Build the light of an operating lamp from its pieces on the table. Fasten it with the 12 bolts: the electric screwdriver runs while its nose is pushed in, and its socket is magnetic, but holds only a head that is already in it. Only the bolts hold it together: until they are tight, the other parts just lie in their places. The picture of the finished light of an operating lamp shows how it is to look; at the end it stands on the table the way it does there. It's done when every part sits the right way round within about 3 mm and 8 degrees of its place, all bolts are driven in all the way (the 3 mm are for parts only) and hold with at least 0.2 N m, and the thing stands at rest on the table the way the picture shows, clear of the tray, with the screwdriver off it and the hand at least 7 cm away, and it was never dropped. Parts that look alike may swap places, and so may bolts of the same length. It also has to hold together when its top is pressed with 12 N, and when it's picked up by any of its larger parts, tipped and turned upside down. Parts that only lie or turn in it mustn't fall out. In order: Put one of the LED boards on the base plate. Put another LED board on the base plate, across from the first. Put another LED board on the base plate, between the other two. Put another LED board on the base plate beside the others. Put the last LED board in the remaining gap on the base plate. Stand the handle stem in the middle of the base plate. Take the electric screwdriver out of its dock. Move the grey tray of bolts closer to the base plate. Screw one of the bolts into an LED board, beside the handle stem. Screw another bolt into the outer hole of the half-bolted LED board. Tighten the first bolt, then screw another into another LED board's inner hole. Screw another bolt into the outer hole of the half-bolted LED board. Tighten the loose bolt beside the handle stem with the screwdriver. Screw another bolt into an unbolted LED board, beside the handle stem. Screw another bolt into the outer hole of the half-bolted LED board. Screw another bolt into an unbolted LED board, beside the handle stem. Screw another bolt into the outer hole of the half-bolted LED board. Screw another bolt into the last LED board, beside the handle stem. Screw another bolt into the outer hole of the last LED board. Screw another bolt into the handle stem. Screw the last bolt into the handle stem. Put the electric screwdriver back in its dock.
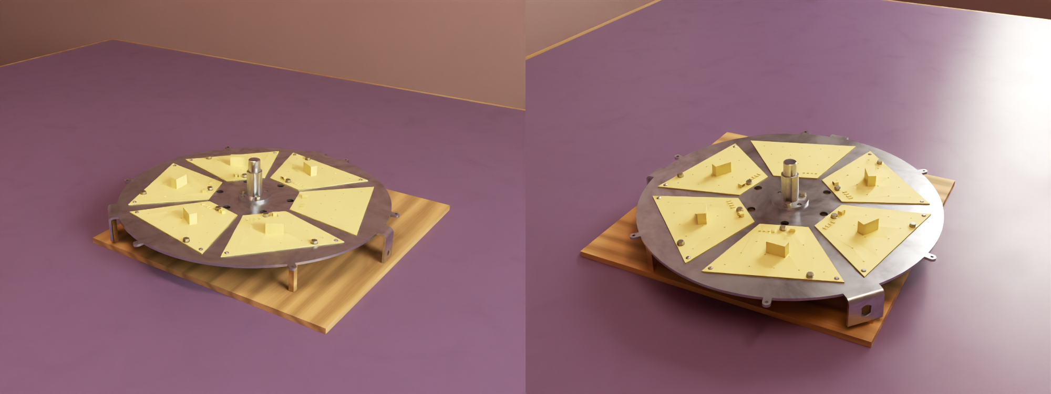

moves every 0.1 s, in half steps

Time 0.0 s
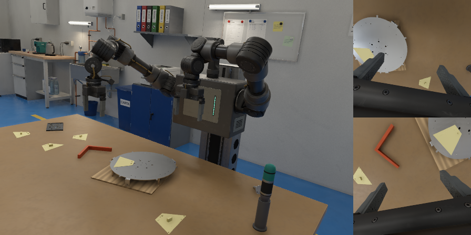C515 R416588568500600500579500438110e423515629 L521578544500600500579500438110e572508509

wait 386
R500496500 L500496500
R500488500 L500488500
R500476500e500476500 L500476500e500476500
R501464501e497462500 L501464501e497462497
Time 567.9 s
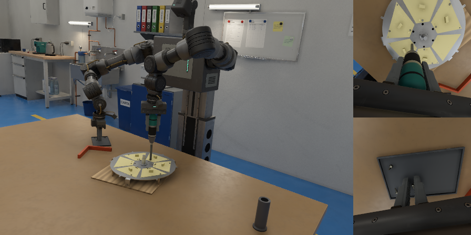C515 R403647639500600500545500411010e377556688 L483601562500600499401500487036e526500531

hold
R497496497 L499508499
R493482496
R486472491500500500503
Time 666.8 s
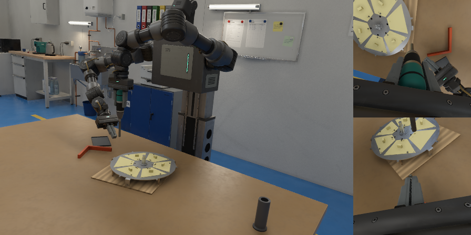C515 R434625596552553433421500439002e376554691 L443578576500600500412500548036e499486558

R513482400447522464500 L471490522500516500500
R518492420465516478500 L484492512
R520504443483508488500
R517506468
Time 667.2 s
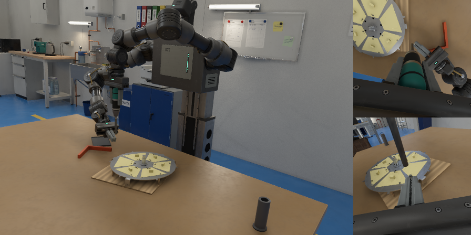C515 R437623581552525418415500447002e384569686 L439577579500600500416500555036e495485562

hold
hold
R499500501
hold
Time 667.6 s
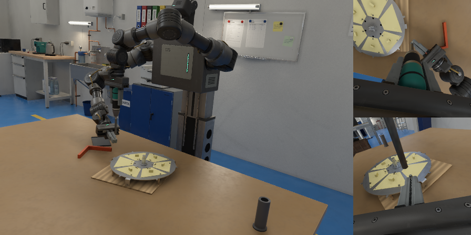C515 R438624578551524418415500447002e385570685 L439577579500600500416500554036e495485562

L500498500
hold
hold
hold
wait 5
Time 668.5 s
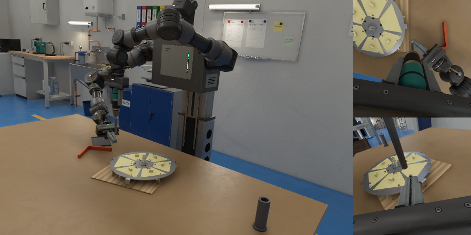C515 R438624578551524418415500447002e385570684 L439577579500600500416500554036e495485562

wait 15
R501498501 L500496500500498500500
R504488504 L500498500500488500500
R504480507 L500498500500476500500
R503476506 L503498500500462500500
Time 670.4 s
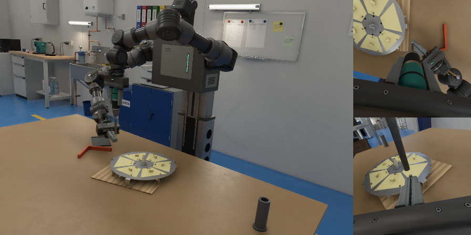C515 R438622579551525418415500447002e384569685 L438578579500600500412500548036e495486562

R503480503 L503496500500454500500
R501484501 L503496500500454500500
R500488500 L500498500500466500500
L500498500500498500500
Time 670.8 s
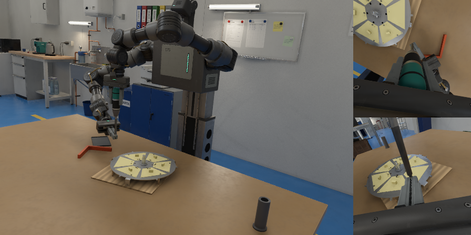C515 R438619579551524418415500447002e383567686 L439577579500600500402500521036e495488561

R501496501 L501496501500530500500
R501496501 L501496501500554500500
L501498501499564501500
R501498499 L500498500500566500500e501480513
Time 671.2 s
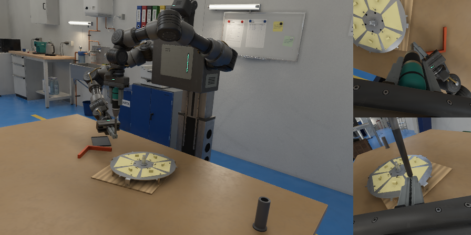C515 R438618579551525418415500447002e382567686 L439577579499600500413499548036e495486562

R503498500 L500498500500564500500
L500496500500564500500
R500500503 L500496503500562500500
R499500501 L500496503499560501500
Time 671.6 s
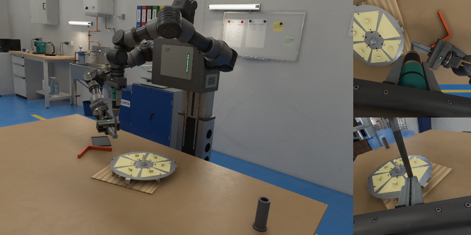C515 R439618579551524418415500447001e382567686 L439577579500600500441500581036e495483564

L501496501499548501500
R500498500 L501496501500510500500
R501498499 L501496499500470500500
R501498499 L501496499500440500500
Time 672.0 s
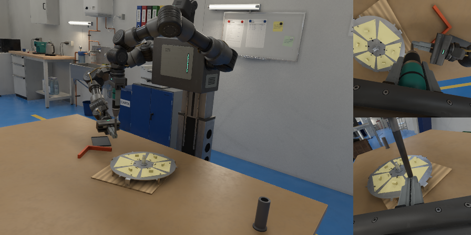C515 R438618579551524418415500447001e382567686 L439577579499600500450500587036e495482564

L501498499500432500500
R501498501 L500498500500428500500e499512493
L500498500500428500500
L500498500500428500500
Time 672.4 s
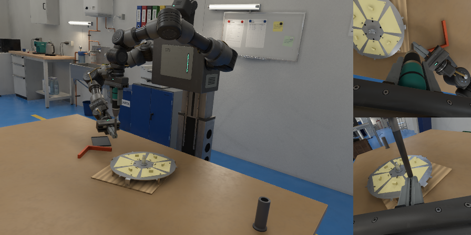C515 R438618579551525418415500447001e382567686 L438577579500600500416500554036e495485563

L503498500500428500500
L501498499500428500500
L503498500500428500500
L503498500500428500500
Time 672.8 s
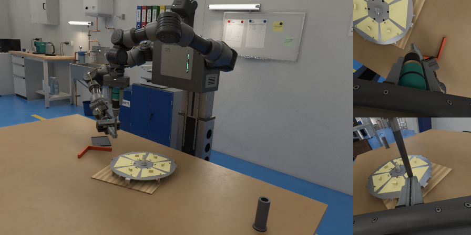C515 R438618579551525418415500447001e382567686 L439577579500600500400500509036e495489561

L501498501500428500500e501500499
L501498501500428500500e500494503
L501498501500434500500
L501498501500458500500
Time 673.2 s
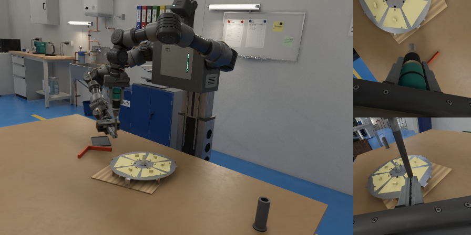C515 R438618579551524418415500447001e382567686 L439577579500600500408499462036e495489560

hold
hold
hold
hold
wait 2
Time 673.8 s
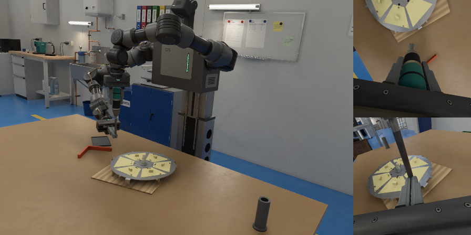C515 R438618579551524418415500447001e382567686 L439577579500600500411500455036e495490560

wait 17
R500500500499500501514
R500500500499500501508
hold
R503500500
